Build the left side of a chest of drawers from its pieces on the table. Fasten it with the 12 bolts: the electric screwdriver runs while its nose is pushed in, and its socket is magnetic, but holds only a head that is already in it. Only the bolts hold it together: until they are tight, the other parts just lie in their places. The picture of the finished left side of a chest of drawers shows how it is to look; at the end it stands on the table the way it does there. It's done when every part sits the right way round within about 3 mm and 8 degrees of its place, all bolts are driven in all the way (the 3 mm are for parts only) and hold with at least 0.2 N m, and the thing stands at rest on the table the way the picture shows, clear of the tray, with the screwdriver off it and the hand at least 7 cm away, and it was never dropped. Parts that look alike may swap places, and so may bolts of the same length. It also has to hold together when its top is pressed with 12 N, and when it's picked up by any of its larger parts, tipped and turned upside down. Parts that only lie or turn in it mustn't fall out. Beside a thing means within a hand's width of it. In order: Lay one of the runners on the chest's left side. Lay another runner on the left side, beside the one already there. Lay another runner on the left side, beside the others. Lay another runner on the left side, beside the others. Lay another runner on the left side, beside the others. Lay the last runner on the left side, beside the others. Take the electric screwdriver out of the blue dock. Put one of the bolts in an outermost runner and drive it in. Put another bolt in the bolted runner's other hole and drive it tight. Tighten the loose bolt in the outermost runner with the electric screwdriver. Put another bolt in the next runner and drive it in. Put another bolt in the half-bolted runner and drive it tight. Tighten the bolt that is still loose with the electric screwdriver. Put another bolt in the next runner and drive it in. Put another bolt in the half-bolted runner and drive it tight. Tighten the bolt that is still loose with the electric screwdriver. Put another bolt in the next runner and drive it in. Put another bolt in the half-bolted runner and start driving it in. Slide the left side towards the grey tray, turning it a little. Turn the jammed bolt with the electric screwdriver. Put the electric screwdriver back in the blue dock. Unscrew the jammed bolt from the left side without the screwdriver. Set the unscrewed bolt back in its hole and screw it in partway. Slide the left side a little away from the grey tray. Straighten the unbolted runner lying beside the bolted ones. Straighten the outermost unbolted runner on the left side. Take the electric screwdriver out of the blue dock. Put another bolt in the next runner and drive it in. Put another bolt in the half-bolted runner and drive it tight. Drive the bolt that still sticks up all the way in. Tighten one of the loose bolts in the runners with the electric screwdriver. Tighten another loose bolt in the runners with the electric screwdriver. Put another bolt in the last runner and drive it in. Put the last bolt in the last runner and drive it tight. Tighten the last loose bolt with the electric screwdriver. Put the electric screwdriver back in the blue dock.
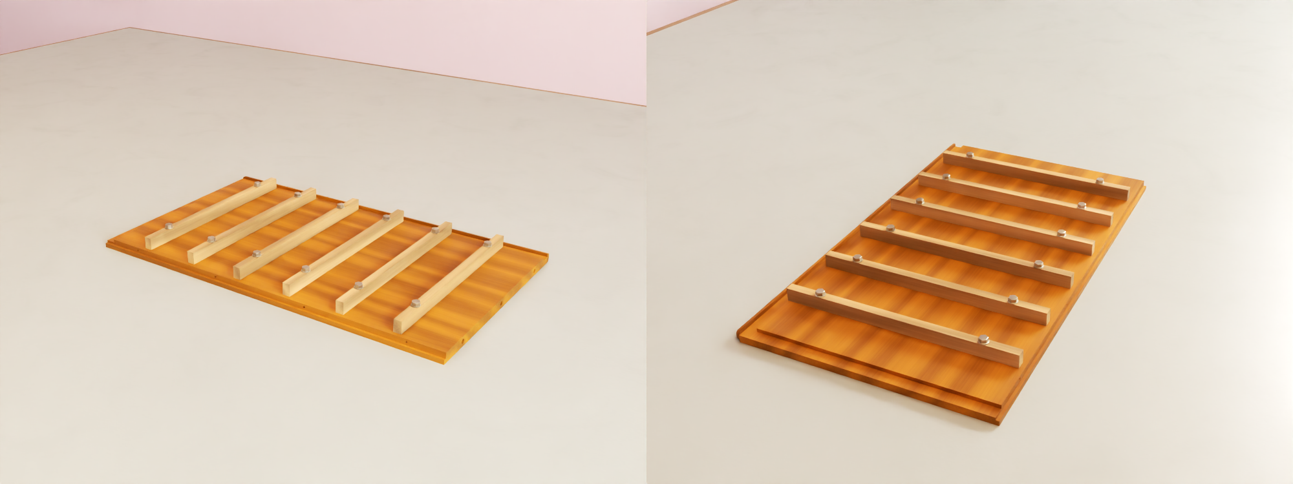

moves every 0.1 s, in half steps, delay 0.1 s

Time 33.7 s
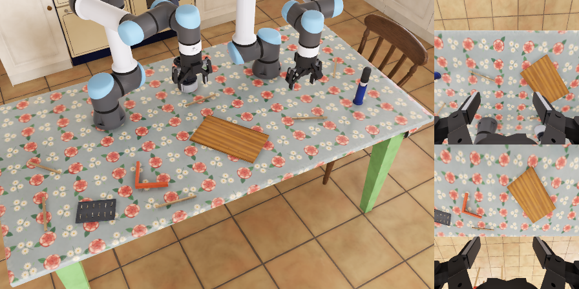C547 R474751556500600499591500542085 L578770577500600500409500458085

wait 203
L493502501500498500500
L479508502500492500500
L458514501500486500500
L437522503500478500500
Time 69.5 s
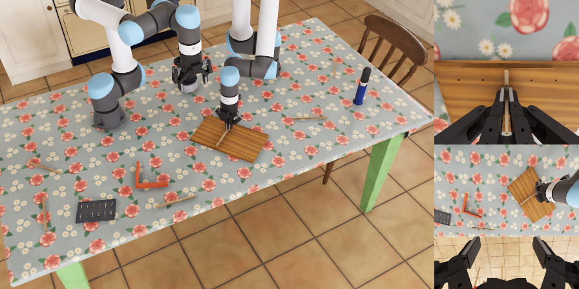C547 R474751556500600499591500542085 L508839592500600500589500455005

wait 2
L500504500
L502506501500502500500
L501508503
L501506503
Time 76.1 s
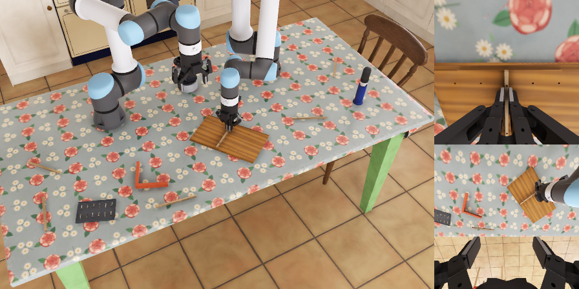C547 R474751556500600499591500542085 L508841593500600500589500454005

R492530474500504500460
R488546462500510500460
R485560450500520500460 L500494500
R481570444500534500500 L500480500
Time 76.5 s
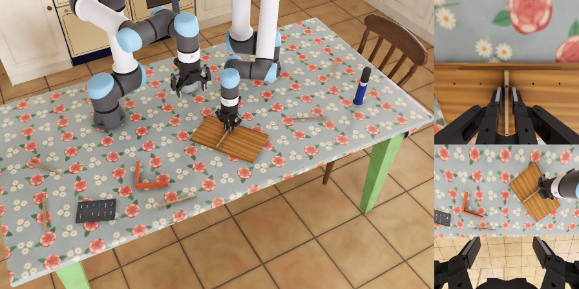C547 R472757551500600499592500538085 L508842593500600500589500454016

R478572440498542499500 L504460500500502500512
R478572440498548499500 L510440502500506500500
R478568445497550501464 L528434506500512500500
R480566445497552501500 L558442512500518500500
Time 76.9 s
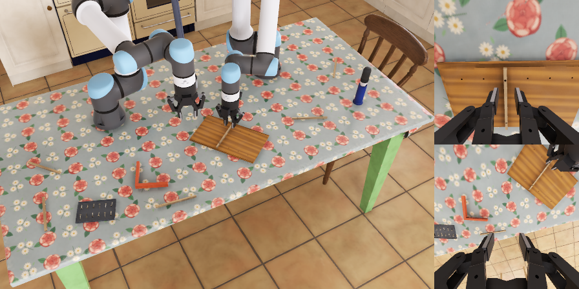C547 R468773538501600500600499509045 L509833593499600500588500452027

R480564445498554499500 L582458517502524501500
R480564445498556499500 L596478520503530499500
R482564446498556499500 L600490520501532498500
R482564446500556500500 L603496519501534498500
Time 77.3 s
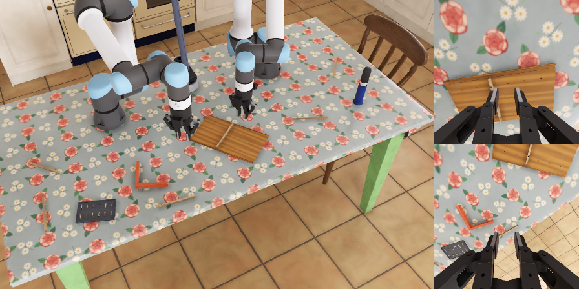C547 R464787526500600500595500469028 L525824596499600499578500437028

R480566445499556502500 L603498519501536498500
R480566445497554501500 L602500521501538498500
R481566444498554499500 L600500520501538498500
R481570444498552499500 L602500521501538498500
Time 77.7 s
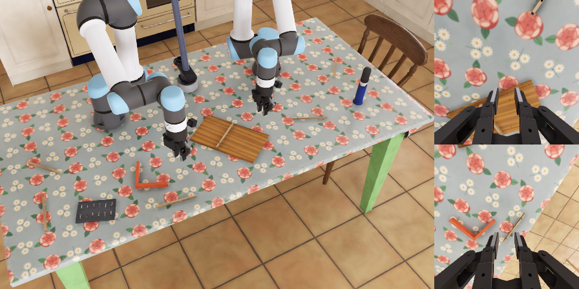C547 R459801513500600500574500433028 L547823601499600499558500419028

R479574443497548501500 L602500521501538498500
R481578444497546501500 L600500520501538498500
R484578452498538499500 L600500520501536498500
R490574467498526499500 L601498523502532496500
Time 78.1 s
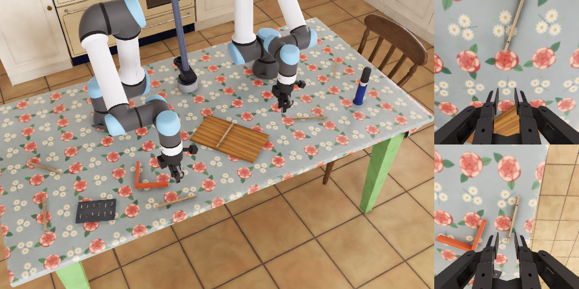C547 R455818501500600500544500410028 L569823605499600499533500405028

R495564481498514499500 L601500523502530496500
R499548493 L600508520501528498500
R498530499 L592520519501522498500
R500512500 L568538515501514498500
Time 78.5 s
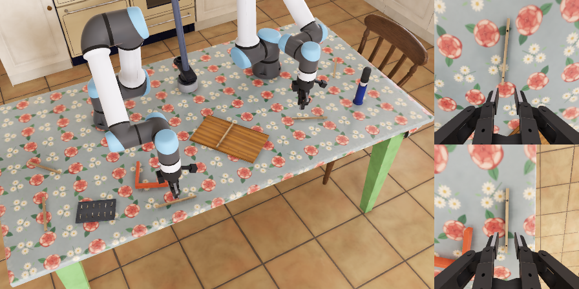C547 R454832496500600500532500405028 L591823610499600499510499400028

L543548510501508498500
R502500501500502500500 L520542504501504498500
L506528501
R500500500 L500514500
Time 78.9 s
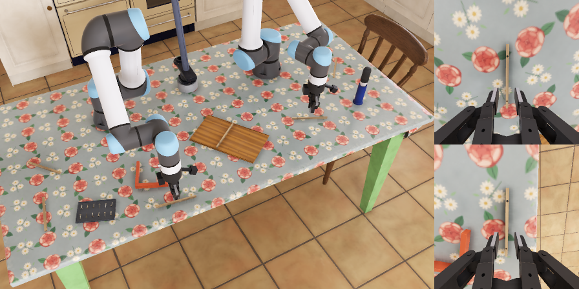C547 R454833496500600500531500405028 L602832612499600500502500400028

hold
hold
hold
hold
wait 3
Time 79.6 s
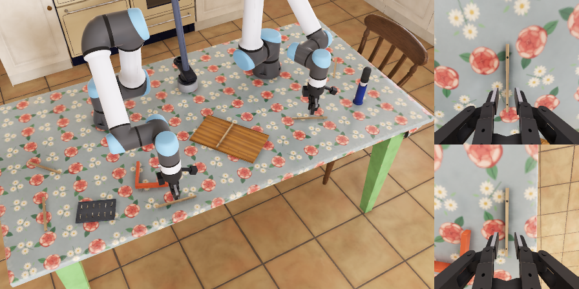C547 R454833496500600500531500405028 L602834612500600500502500400028

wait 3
R500508500
R502522501
R502532501
R500536500500502500500
R500532500
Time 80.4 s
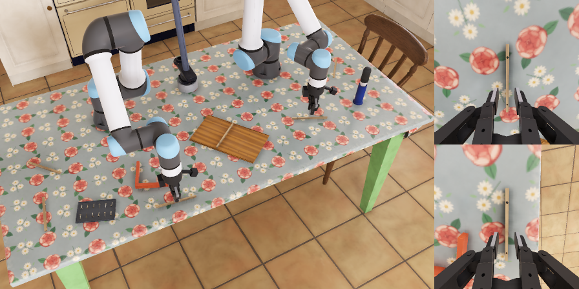C547 R454837496500600500531500405028 L602834612500600500502500400028

R500522500
R501514498
R500506500
hold
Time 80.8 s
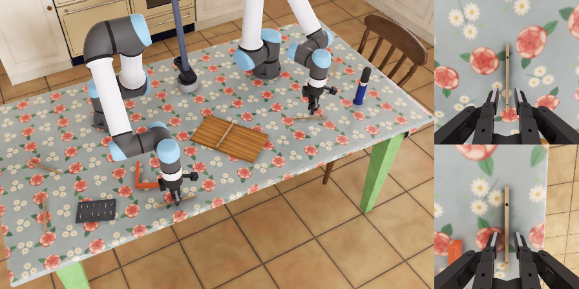C547 R454843496500600500530500405028 L602834612500600500502500400028

R500498500500500500472
hold
hold
hold
hold
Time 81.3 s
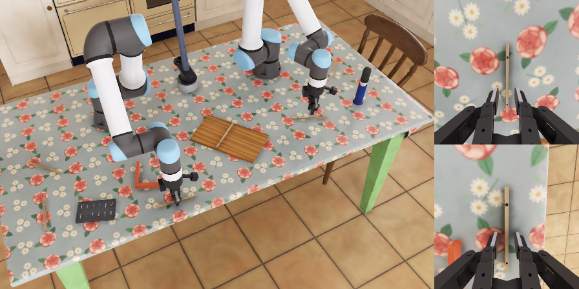C547 R454843496500600500530500405028 L602834612500600500502500400028

hold
hold
hold
hold
hold
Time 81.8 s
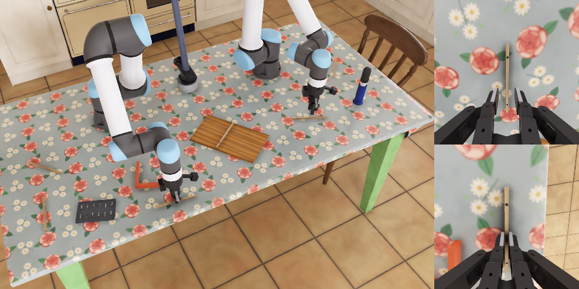C547 R454843496500600500530500405005 L602834612500600500502500400028

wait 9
R500498500
R500486500
R500470500
R504446502500496500500
R509432510500494500500
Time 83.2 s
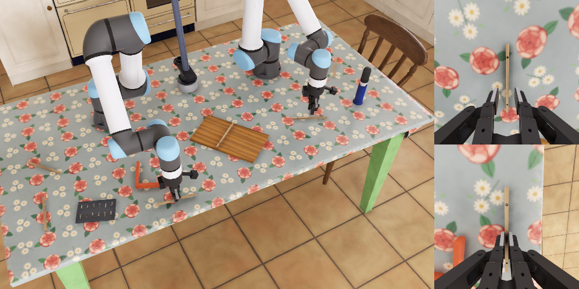C547 R454838496500600500531500405005 L602834612500600500502500400028

R527432534500488500500
R543450561502484501500
R554472576499482502500
R560490583500480500500
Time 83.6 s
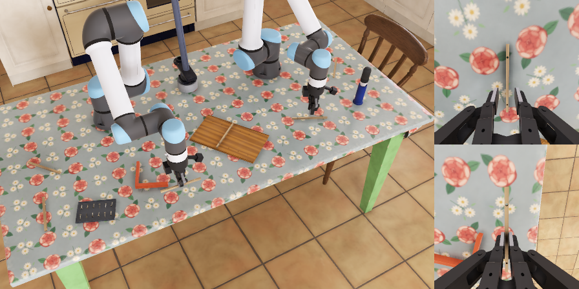C547 R461825505500600499540499408005 L602834612500600500502500400028

R564498587502476501500
R565498585503474499500
R562500586501474498500
R562500588501474498500
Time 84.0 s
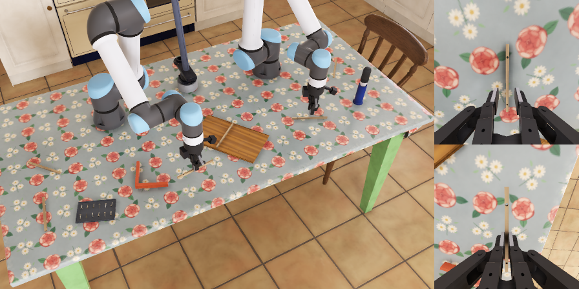C547 R475825524500600499556500417005 L602834612500600500502500400028

R562498588500474500500
R564496587500472500500
R565496585501474498500
R564498587503474499500
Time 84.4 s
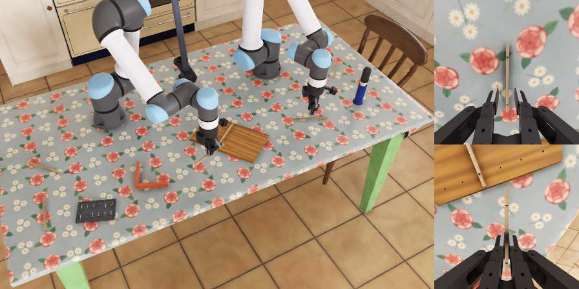C547 R489824544500600499572499431005 L602834612500600500502500400028

R562500588503476499500
R563500589501476498500
R564500587501478498500
R562506582500482500500
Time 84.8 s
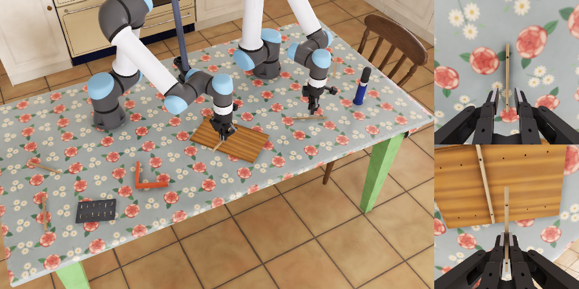C547 R503824563500600499583499445005 L602834612500600500502500400028

R554528570500484500500
R541548555503488499500
R523556532503494499500
R508552512501498498500
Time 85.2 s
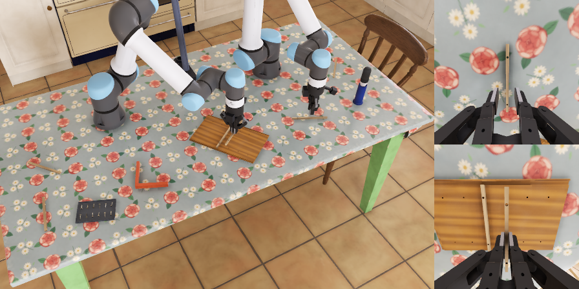C547 R514831578499600500589500454005 L602834612500600500502500400028

R502540501
R501526498 L501500498
R499512497
R498504499 L500500500
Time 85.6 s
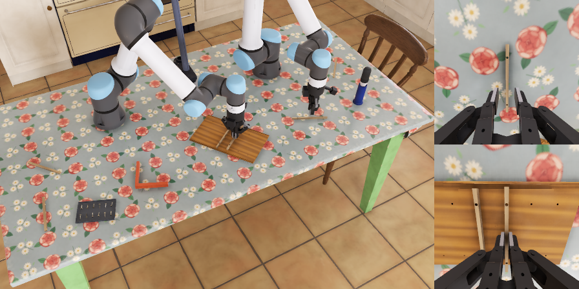C547 R514839578500600500589500455005 L602834612500600500502500400028

hold
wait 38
R498502499
R498504499
R497504501
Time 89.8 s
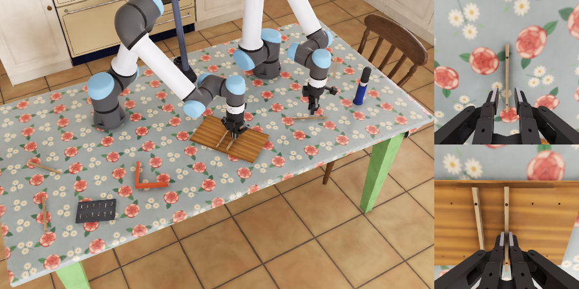C547 R514839578500600500589500454005 L602834612500600500502500400028

R497504501
R498504499
R498504499
R500504500
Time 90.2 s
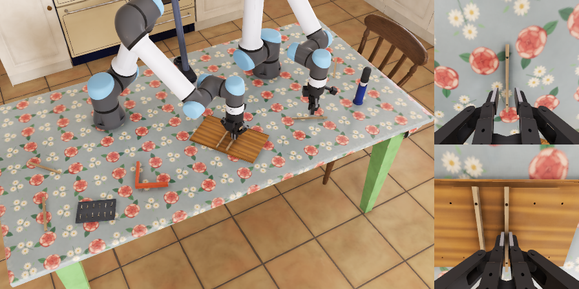C547 R513840578500600500589500454005 L602834612500600500502500400028

R500504500
hold
R500502500
hold
R500504500
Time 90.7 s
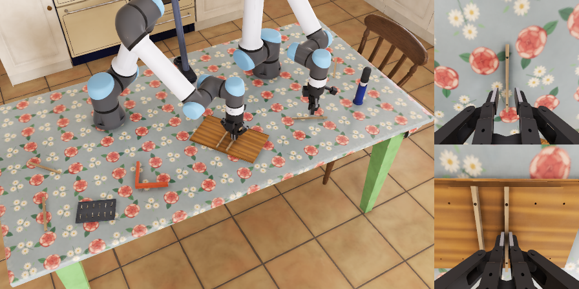C547 R513841578500600500589500454005 L602834612500600500502500400028

hold
R500502500
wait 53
L500512500
L498526499
L498534499
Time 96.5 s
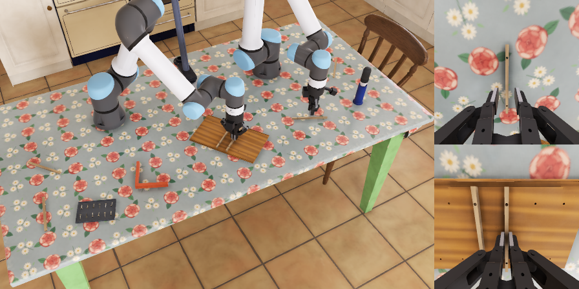C547 R513841578500600500589500454005 L602835612500600500502500400028

L498534499
L500530500
L500522500
L500512500
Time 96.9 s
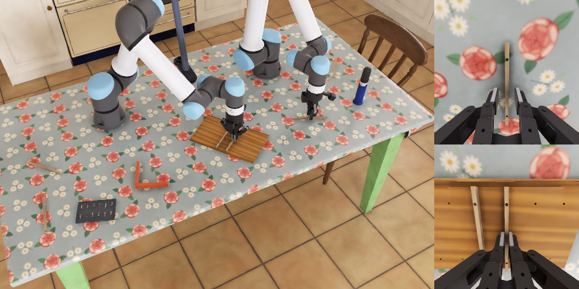C547 R513841578500600500589500454005 L602842612499600500502500400028

hold
hold
L500498500500500500472
hold
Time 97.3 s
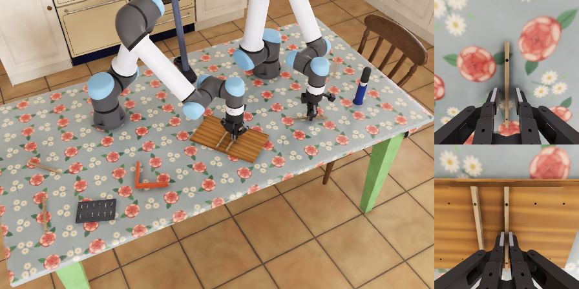C547 R513841578500600500589500454005 L602843612500600500502500400028

hold
hold
hold
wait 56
R500502500500500500514 L500498500
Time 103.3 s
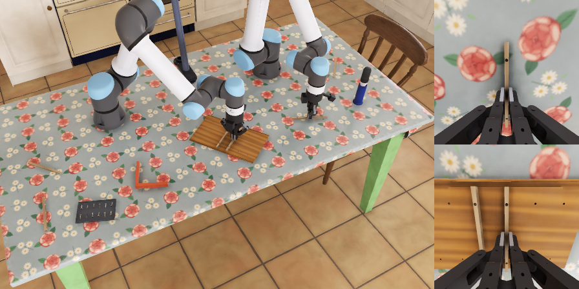C547 R513841578500600500589500454005 L602843612500600500502500400005

R500502500500500500510 L499486502
L497468501500502500500
L496448498500506500500
R500494500 L486434496500514500500
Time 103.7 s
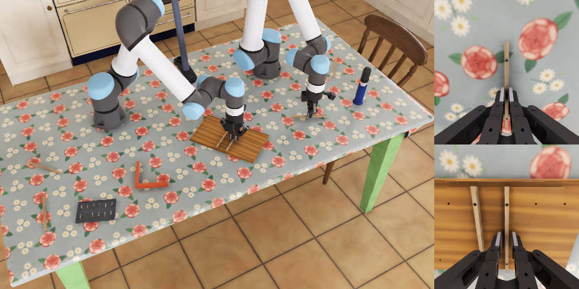C547 R513841578500600500589500454016 L601840612500600500502500400005

R500480500 L458434490500526500500
R496460498 L430446485500536500500
R487438494500496500500 L413470479502542501500
R469430491500490500512 L405490478502546501500
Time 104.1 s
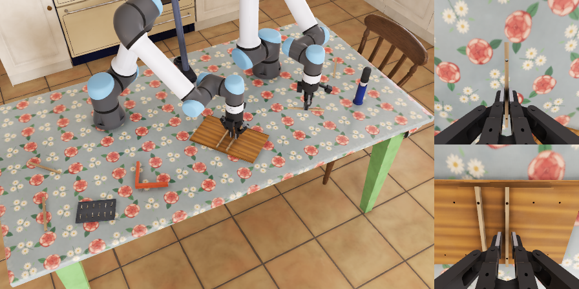C547 R513837578501600500589499454016 L593826610501600499483499401005

R440440482500486500500 L404500480499548502500
R415460474499482502500 L403502481499552502500
R403480468501480503500 L406500480499554502500
R399492466502480501500 L410500480499554502500
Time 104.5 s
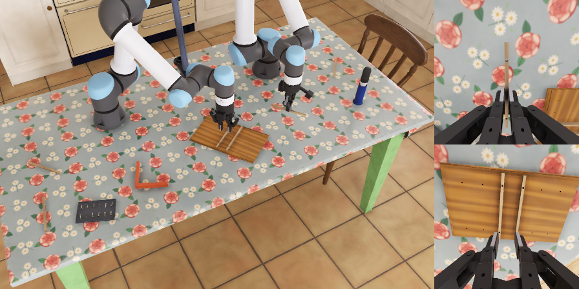C547 R501824574501600499593499464028 L572825606501600500449500414005

R397496466500478500500 L412500481501554503500
R397498466499476502500 L412498481501556503500
R396498467498474504500 L412498481499556502500
R396498467499474502500 L412500481499554502500
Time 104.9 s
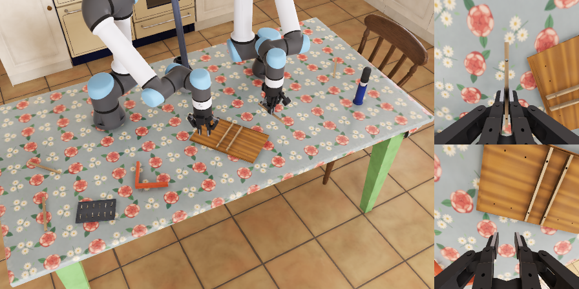C547 R479823567501600500598498480028 L552825602501600500418501442005

R395500465499472502500 L412500481499554502500
R396500463501472503500 L412500481499554502500
R396500463501470503500 L409498479499554502500
R396502463498470504500 L409498479499554502500
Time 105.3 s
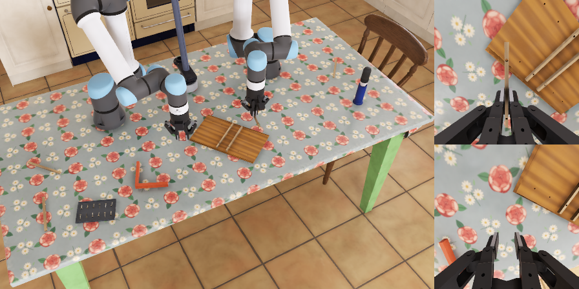C547 R456822559501600500600499500028 L533824598501600500402501480005

R397504461498468504500 L407500479499552502500
R397502461499468502500 L404500480499548502500
R398500464499470502500 L402502479499544502500
R398500468499468502500 L404510480499542502500
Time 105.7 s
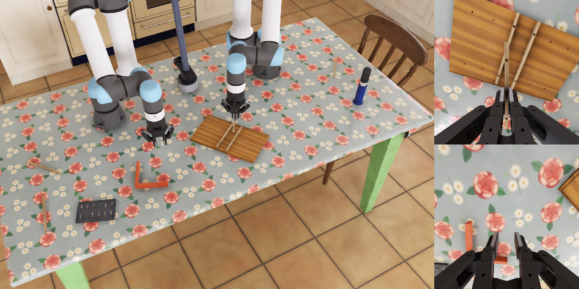C547 R433823551501600500597499524028 L512824593501600500402501520005

R395500476499468502500 L418534482501534503500
R394500484498468504500 L440552487501524503500
R392500487498468504500 L468556493499512502500
R392500492501470503500 L489546495
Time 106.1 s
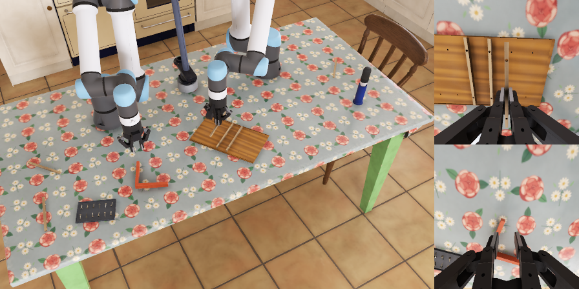C547 R410823546501600499588499547028 L495831590501600501410500544005

R390498497501470503500 L499536497
R390498497500470504500 L502524501
R391500496500470504500 L502512501
R390502493501470503500
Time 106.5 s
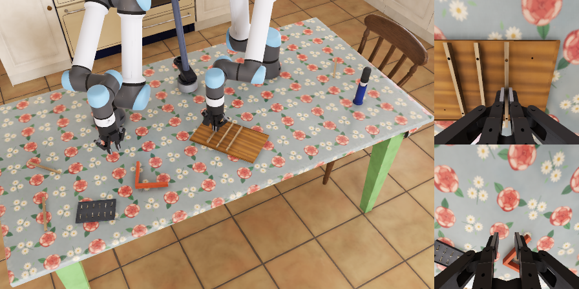C547 R387823545501600499575500566028 L493838589500600500411500546005

R390502491499472502500
R391502489499474502500
R391502489501476503500
R388500490501476503500
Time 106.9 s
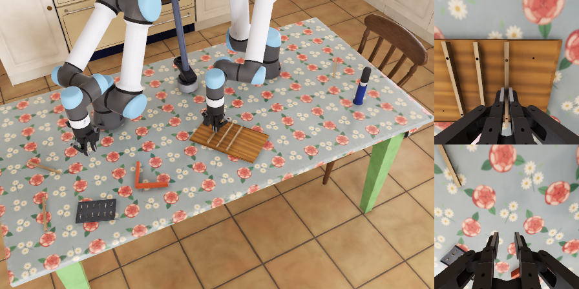C547 R363823543501600499560500580028 L493839589500600500411500545005

R389500488501478503500
R390502487501480503500
R392506487499480502500
R398516488498482504500
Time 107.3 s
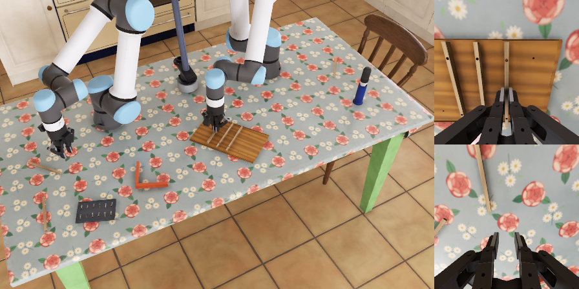C547 R339823541501600500545500589028 L493839589500600500411500545005

R417536490498488504500
R440548491499492502500
R469546495
R493534497
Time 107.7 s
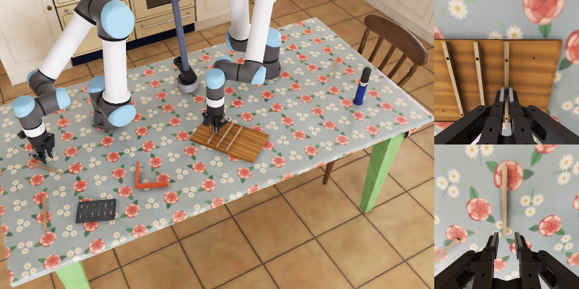C547 R321830539501600499536500593028 L493839589500600500411500545005

R500518500
hold
R500500500
hold
